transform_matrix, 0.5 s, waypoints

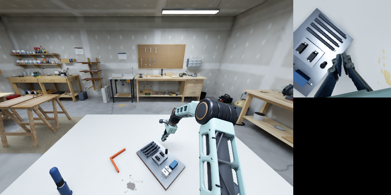R 640 -5 99, 14 27 -95, 99 6 16, 6. Base. Camera 13 135 721, 93 0 -37, 0 -100 0
matrix: -0.103 0.985 0.137 0.640 0.961 0.064 0.268 -0.005 0.255 0.160 -0.954 0.099; gripper: 0.006
base: 0.000 0.000 0.000

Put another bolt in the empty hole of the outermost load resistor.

matrix: -0.464 0.885 0.025 0.658 0.881 0.459 0.111 0.026 0.087 0.074 -0.993 0.090; gripper: 0.004
